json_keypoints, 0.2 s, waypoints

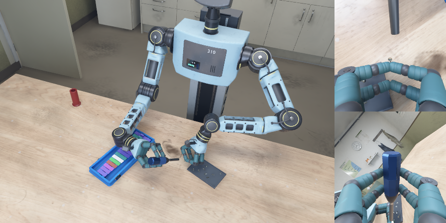R 561 -4 150, 25 96 13, 62 -6 -78, 22, tips 19 -17 129, 19 21 131, -19 21 131, -19 -17 129. L 426 77 22, 40 -26 -88, -54 -84 0, 0, tips 19 4 108, 19 -5 108, -19 -5 108, -19 6 109. Base. Camera 1144 277 987, -68 -29 -67, -42 91 3
{"right": {"points": [530.5, -119.2, 133.9, 548.0, -3.0, 166.0, 574.0, -5.5, 133.1], "thumb": [18.7, -17.3, 128.5], "index": [18.6, 21.0, 131.3], "middle": [-18.6, 21.2, 131.0], "ring": [-18.6, -17.4, 129.3]}, "left": {"points": [378.2, 108.3, 127.5, 421.1, 68.9, 22.1, 431.9, 85.7, 22.1], "thumb": [18.5, 4.1, 108.2], "index": [18.6, -4.9, 108.2], "middle": [-18.6, -5.3, 108.4], "ring": [-18.6, 5.5, 108.8]}, "base": [0.0, 0.0, 0.000]}

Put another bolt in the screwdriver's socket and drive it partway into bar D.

{"right": {"points": [521.8, -113.9, 122.5, 544.6, 1.8, 148.7, 561.4, 0.1, 127.1], "thumb": [18.7, 4.9, 118.4], "index": [18.6, -18.2, 107.8], "middle": [-18.6, -17.3, 108.1], "ring": [-18.6, 17.3, 108.5]}, "left": {"points": [369.6, 92.6, 124.8, 422.8, 56.8, 22.9, 431.2, 74.9, 22.9], "thumb": [18.4, -0.1, 105.0], "index": [18.6, 1.9, 103.0], "middle": [-18.6, 2.5, 102.5], "ring": [-18.6, -2.3, 102.8]}}
